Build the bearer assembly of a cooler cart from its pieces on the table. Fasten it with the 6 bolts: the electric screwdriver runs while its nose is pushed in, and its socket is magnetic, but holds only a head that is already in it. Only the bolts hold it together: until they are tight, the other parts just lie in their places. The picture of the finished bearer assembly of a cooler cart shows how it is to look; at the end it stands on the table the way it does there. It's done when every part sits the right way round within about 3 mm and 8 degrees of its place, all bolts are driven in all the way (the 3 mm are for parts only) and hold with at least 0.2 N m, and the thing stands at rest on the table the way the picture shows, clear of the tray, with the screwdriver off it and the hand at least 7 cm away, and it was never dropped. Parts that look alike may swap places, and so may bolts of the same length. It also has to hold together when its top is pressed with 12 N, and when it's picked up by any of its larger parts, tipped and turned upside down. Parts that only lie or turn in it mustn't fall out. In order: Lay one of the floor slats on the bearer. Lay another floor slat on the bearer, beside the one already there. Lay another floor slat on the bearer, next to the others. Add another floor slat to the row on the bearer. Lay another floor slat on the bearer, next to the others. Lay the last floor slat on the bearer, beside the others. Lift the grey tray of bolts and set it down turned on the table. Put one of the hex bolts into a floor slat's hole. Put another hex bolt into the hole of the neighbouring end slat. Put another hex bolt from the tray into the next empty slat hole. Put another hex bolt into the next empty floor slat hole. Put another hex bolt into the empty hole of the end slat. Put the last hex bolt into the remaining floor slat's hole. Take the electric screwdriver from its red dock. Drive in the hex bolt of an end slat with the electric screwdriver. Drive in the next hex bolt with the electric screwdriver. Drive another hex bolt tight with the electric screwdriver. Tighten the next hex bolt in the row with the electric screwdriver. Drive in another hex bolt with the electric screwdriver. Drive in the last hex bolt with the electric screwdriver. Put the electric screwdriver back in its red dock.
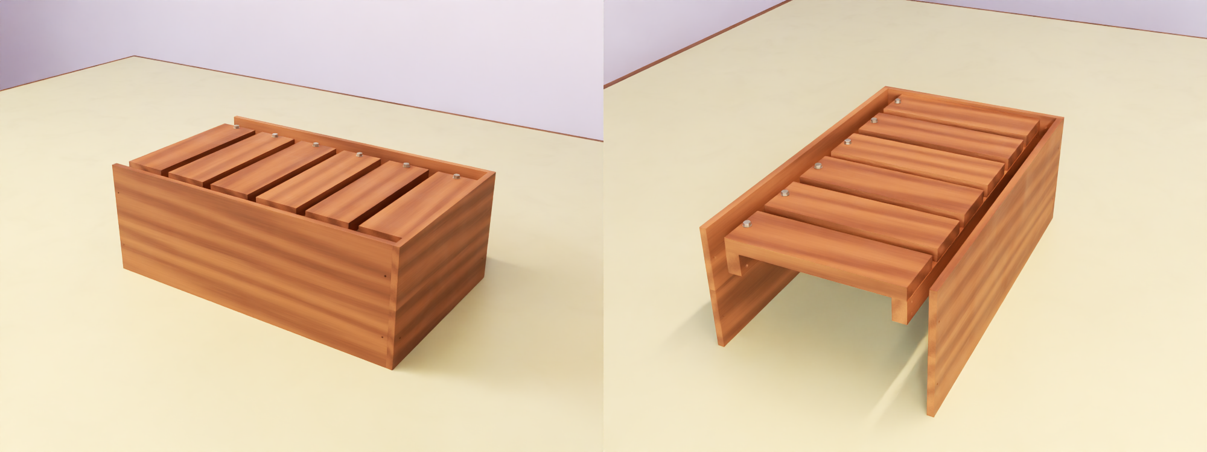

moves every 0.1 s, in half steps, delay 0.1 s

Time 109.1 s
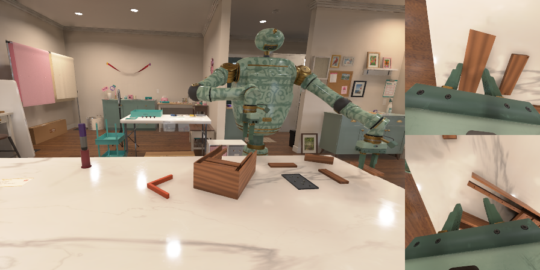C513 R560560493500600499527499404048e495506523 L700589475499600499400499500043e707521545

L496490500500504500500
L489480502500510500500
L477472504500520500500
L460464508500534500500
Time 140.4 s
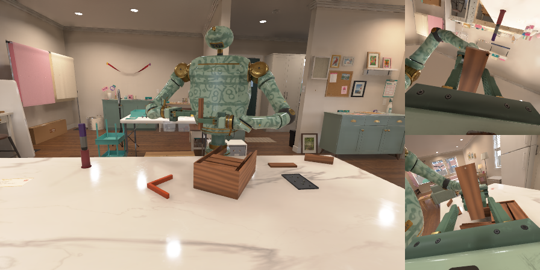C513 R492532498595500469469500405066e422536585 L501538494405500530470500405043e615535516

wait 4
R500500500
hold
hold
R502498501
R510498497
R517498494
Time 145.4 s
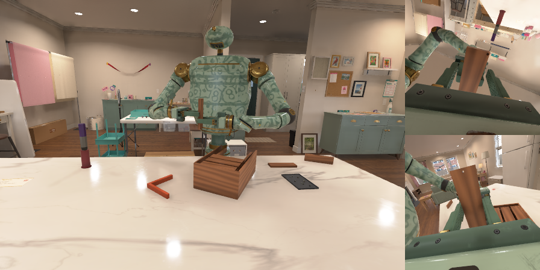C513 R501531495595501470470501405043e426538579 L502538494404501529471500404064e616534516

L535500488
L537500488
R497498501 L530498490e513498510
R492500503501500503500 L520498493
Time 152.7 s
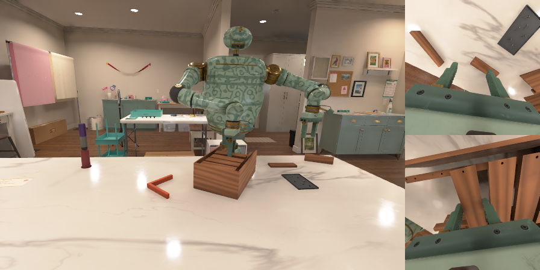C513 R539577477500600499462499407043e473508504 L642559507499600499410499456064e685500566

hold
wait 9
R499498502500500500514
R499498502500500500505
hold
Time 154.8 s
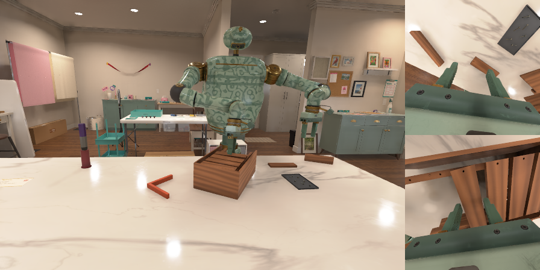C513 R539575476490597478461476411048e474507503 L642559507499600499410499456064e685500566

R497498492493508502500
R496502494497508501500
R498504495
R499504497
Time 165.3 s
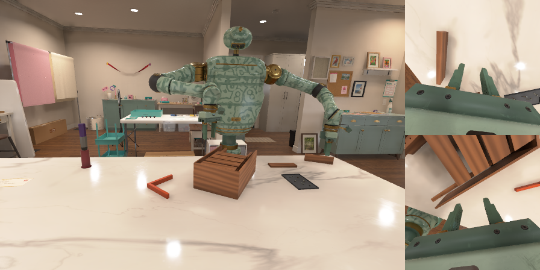C513 R512560487499600500431499428048e446495513 L677586517500600499462500408036e688496580

L540528569
L529534552
L520536536
L512536520
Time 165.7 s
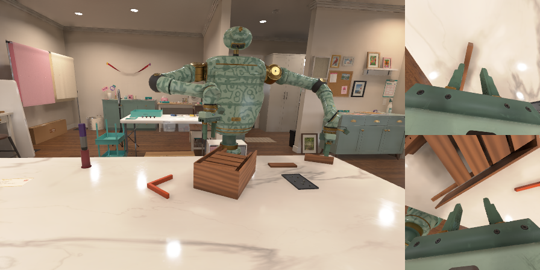C513 R512560488499600500431499428048e446495513 L683592528500600499462499408036e689492585

L503530508
L499524502
L500516500
hold
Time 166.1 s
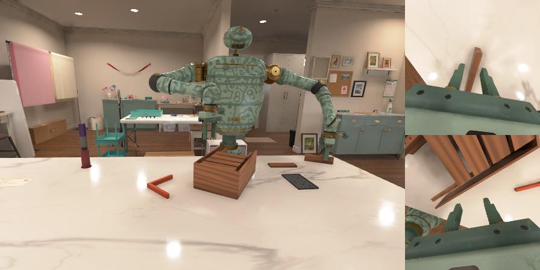C513 R512560487499600500431499428048e446495513 L684598530500600499462500408036e688496584

L500502500
L500500500500500500464
hold
hold
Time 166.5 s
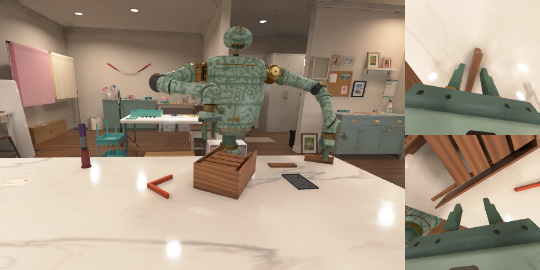C513 R512560487499600500431499428048e446495513 L684599530500600499462500408019e688496584

hold
hold
L500494500
L500486500
L500474500
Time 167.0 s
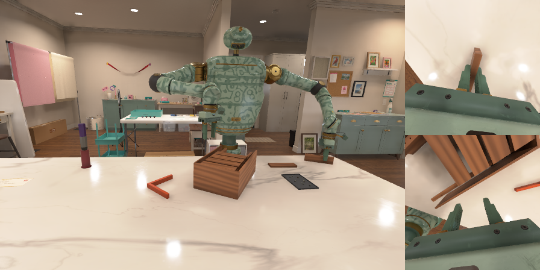C513 R512560487499600500431499428048e446495513 L684597530500600499462500408011e689495584

L500462500
L500454500
L500452500
L500460500
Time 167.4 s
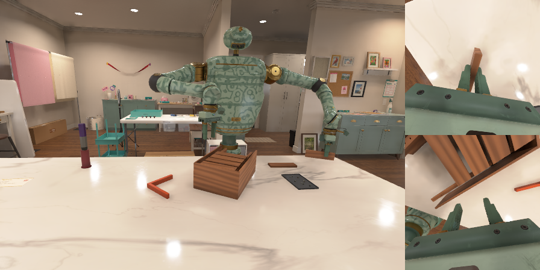C513 R512560487499600500431499428048e446495513 L684590529500600499462499408011e690489586

L500472500
L499484502
hold
hold
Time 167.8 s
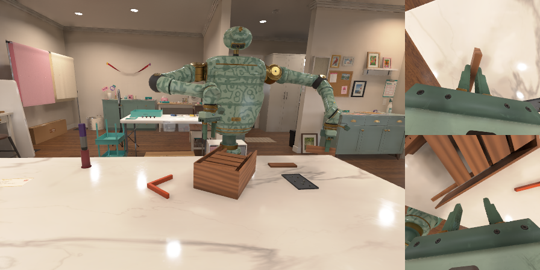C513 R512560487499600500431499428048e446495513 L684585530500600499462500408011e690486587

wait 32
L500498500
R504498501499496497500 L496494499500502500500
R508496501500490496518 L491486496499504502500
R514492503500482496500 L477480493502506505500
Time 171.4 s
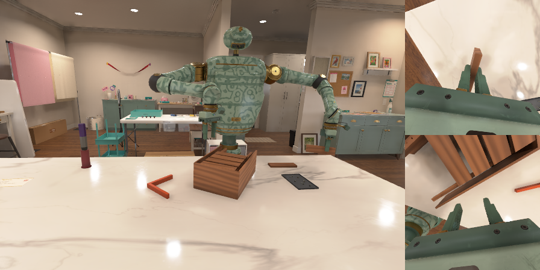C513 R513560488501600500433500426064e445495513 L683583529500600499460499408011e690485587

R520490503500474494500 L462476487505512510500
R529486503499466491500 L440474479507520516500
R533484504498460489500 L420472473507524520500
R535484505498458489500 L403470467508528524500
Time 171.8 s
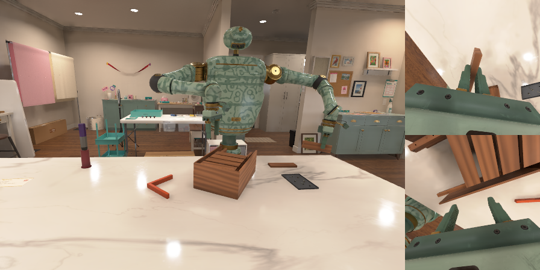C513 R519557488507600500453503412066e447496512 L671578525490599504449498414011e690488585

R535484505496456488500 L395472466507532526500
R537482504496456488500 L392474464506532528500
R537482504494458487500 L392476464504532527500
R535482505494458487500 L394476463504532529500
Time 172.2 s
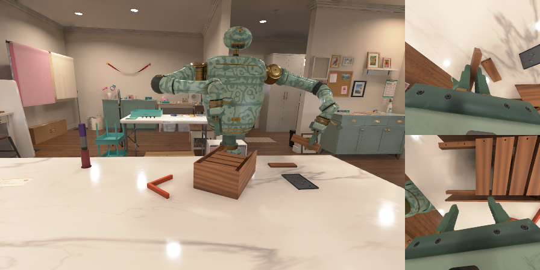C513 R526553489515599501483503401066e449497511 L649572518472595513431490428011e687499576

R535482505492456486500 L392474463501530530500
R535482505492458486500 L394472463501528530500
R535482505492458486500 L395472466499528530500
R535482505490458487500 L397472467499528532500
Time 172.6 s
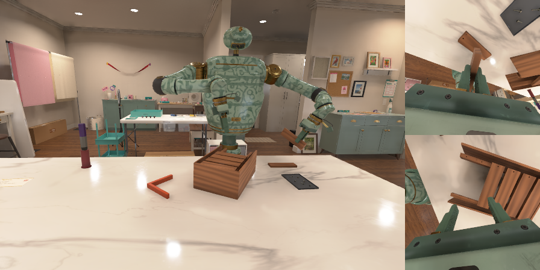C513 R534550490525597502516498401066e451499510 L626566510456587522421474445011e680509563

R535482505488458487500 L395472466496528533500
R535482505488460487500 L393472465493526534500
R537482504488460487500 L392470464493524534500
R535482503486458486500e516520498 L393470465493524534500
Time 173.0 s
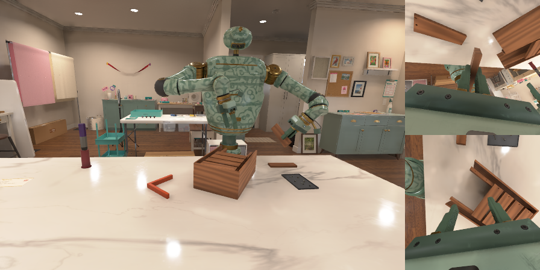C513 R542545491534594503548485413066e455501509 L601559501439573530421449465011e670516550

R535482505486458486500 L395470466491524535500
R535482505486460486500 L396470464491520535500
R536480506484462485500 L397470462491520535500
R536482506482462485500 L398470465488518536500
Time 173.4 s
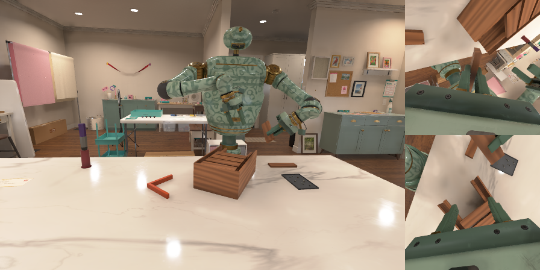C513 R550542491543590504569470434066e458505508 L579553494427558537433428481011e655522538

R533482504482462486500 L402470466488516536500
R528484505485468488500 L415474471490512531500e422516468
R524488505488474491500 L430478475491510524500
R518490503490482492500 L451484483493506519500
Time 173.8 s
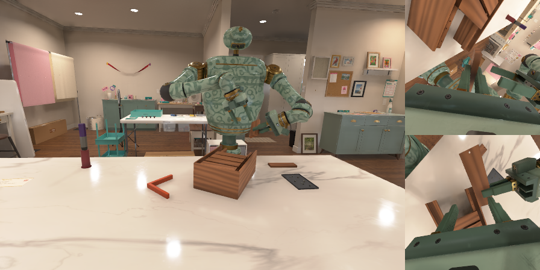C513 R556539492549587505579459454066e461507508 L562548488420544541449415492011e639525530

R512492502493488495500 L468490490496504511500
R506496502 L484496496
hold
L502500501
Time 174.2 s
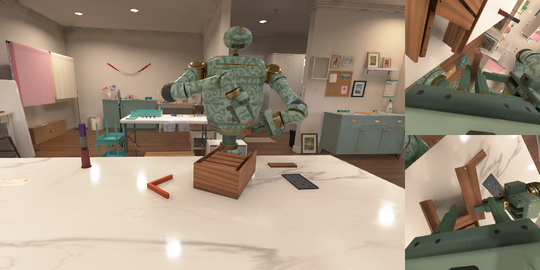C513 R557538492550587505580457458066e462507508 L559547487419542541451413494011e634525528

hold
hold
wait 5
R502500501
R504506501
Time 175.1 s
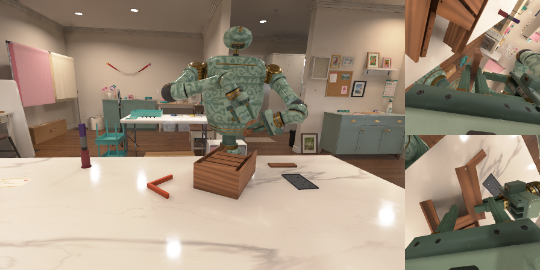C513 R557538492550587505580457458066e462507508 L559547487419542541451413494011e635525528

R509512504
R516520504500498500500
R519526505
R518526505
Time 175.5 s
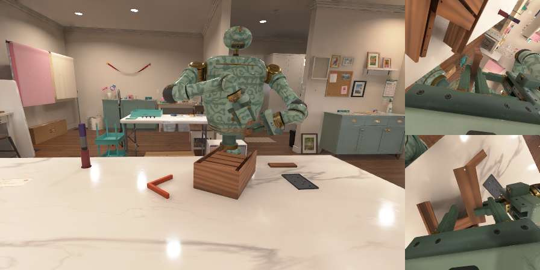C513 R560542493550587506580457459066e465510508 L559547487419542541451413494011e635525528

R514520503500500500500
R510514502
R506508502
R502504501
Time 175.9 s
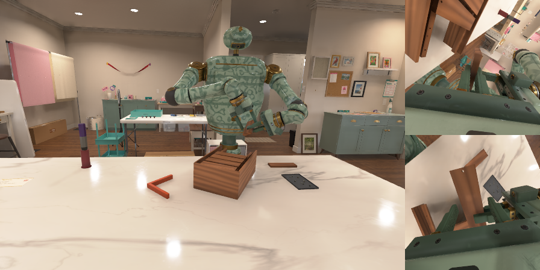C513 R562546493549587506580457458066e467512508 L559547486419542541451413494011e635525528

hold
hold
R499498502500500500460
R499498502500500500460
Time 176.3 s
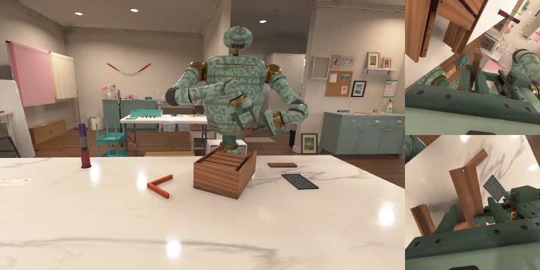C513 R562546493550587506580457458058e467512508 L559547487419542541451413494011e635525528

R500498500500500500460
R500500500500500500490
R500500500500500500490
R500500500500500500490
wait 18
L499498502499500502519
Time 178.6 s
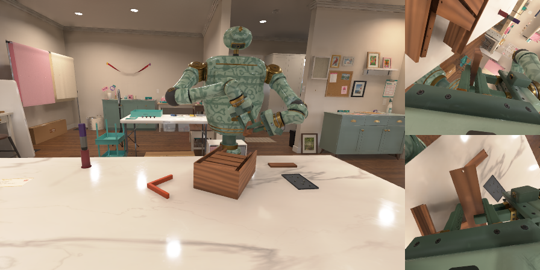C513 R562546493550587506580457458043e467512508 L560547486419542541451413494011e635525528

hold
R501498503
hold
hold
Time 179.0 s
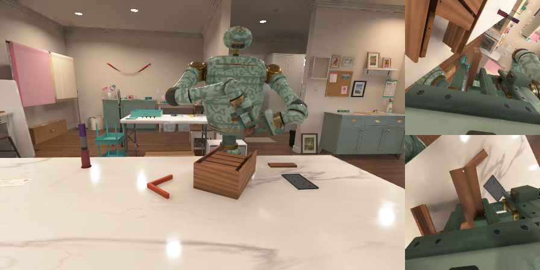C513 R562546493549587506580457458043e467512508 L559547487419542541452412494030e635525529

L508496497
L516492491
L527486485
L535480481
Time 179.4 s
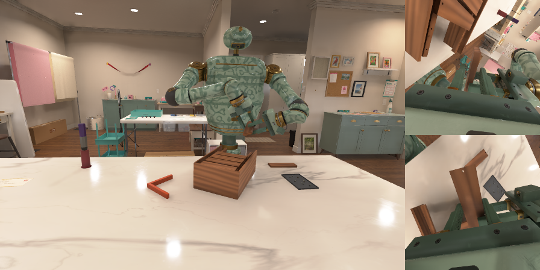C513 R562546493550587506580457458043e467512508 L563546485419542541452413494030e636523528

L537478482
L529482486
R497498501 L519488490
R494494500502502501500 L513494494
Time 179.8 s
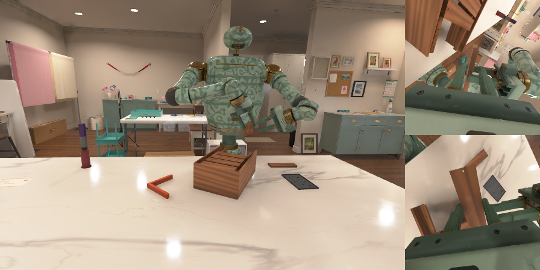C513 R562546493549587506580457458043e467512508 L569542481419542541452412494030e638520526

R490494498505510504500 L514494497499500497500
R485498499508518507500 L519494496497502497500
R482506497512528513500 L529498498490502492500
R480514497517538517500 L537504504486504486500
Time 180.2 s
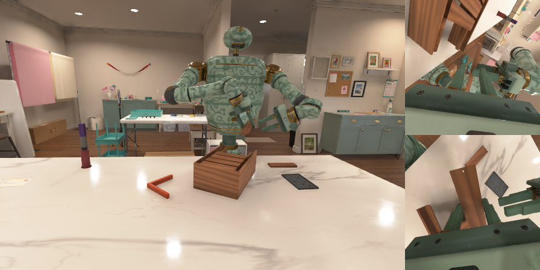C513 R559546492545589505576464446043e466510508 L573541480421546540449414497030e641518526

R478522496520548521500 L544512513481506478500
R478530496519556522500 L550520519475508471500
R476534495518558524500 L552526527470510467500
R476536495517560524500e512494492 L553528529468512466500
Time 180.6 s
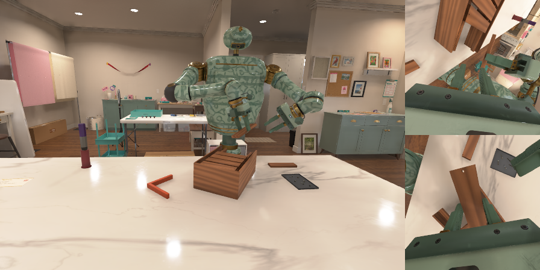C513 R554552491532595503553485416043e467507506 L583545484434567534434427515030e650517530

R476534495515560523500 L555528530469512464500
R476532495513560522500 L555528530469514462500e538500530
R477532493510562523500 L558528529470516461500
R478532496507562522500 L556526528472516461500
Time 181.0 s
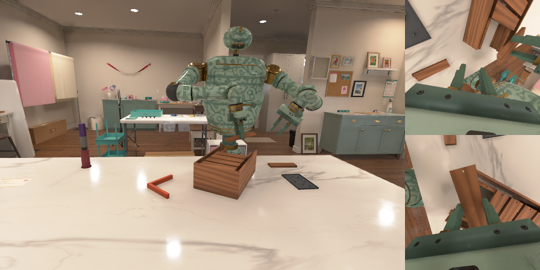C513 R549560490517599501512499401043e470505504 L595552491458588521420453536030e659516536

R478534496505560521500 L556526528474516462500
R481532495504554519500 L556524528477516461500
R482530495502544516500 L550520526480514464500
R487526499500534511500 L541516520482512469500
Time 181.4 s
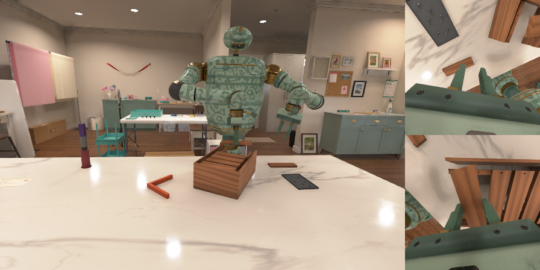C513 R545568489502600500470500405043e473504502 L608558497488599505416487553030e665515542

R491518501500520506500 L530512516487508478500
R496512500499510504500 L521508512493506484500
R498506499499504502500 L510504506497504492500e500506506
hold
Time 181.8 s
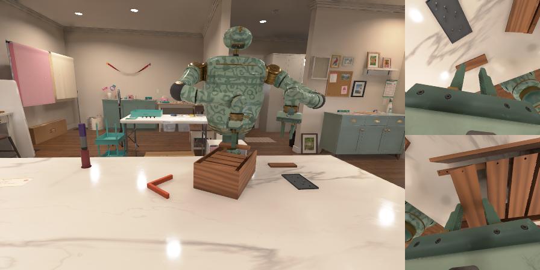C513 R544570489499600499463499407043e474505502 L612559499498600500417498556030e667515544

L499500502
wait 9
R499502502
R501508503
R502514505
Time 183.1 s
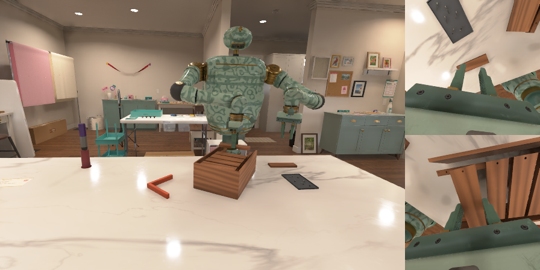C513 R544571489499600499462499407043e474505503 L611560499498600500417498556030e667515544

R502518505
R502522501
R499522497
R497518497
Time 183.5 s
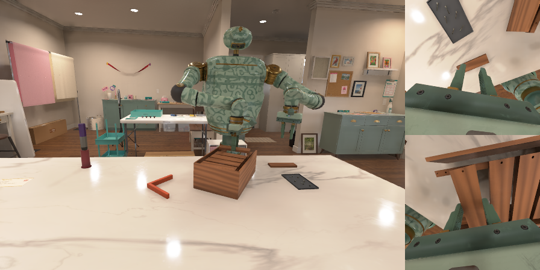C513 R545575489499600500462499407043e475508504 L611560499498600500417498556030e667515544

R499510497
R500506500
hold
hold
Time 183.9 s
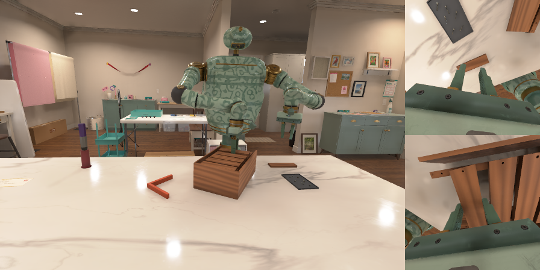C513 R544577489499600499462499407043e475509504 L611560499498600500417498556030e667515544

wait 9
R500500500500500500515
R500500500500500500505
R499498502
hold
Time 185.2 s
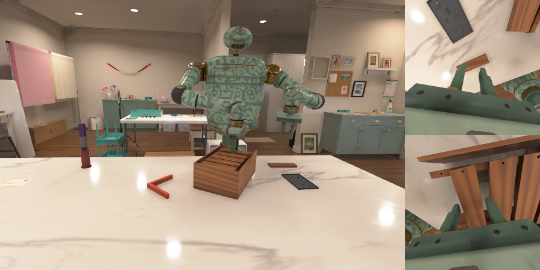C513 R544577489499600500462499407047e475509504 L611560499498600500417498556030e667515544

hold
R500498500495500502500
R500496500488500504500
R499492502477500508500
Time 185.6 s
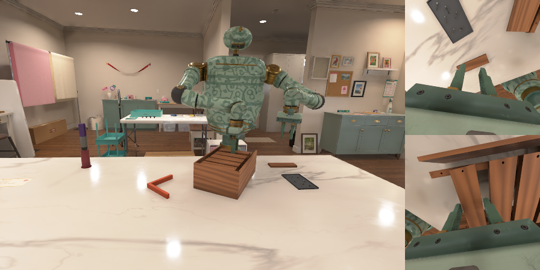C513 R544577489498600495462495407048e475509504 L611560499498600500417498556030e667515544

R499488502470500512500e514498497
R501490498472504511500
R500494496482508508500
R498498493490508505500
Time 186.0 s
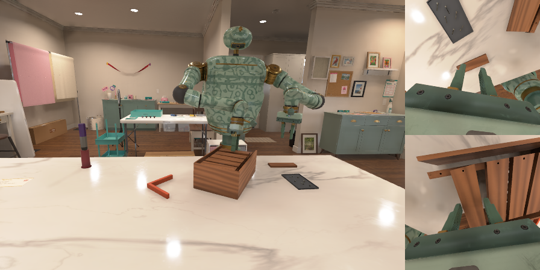C513 R544575489491597478462477411048e478508503 L612560499498600500417498556030e666515544

R498500493497508503500
R496502494500506500500
R497504497
R497504497
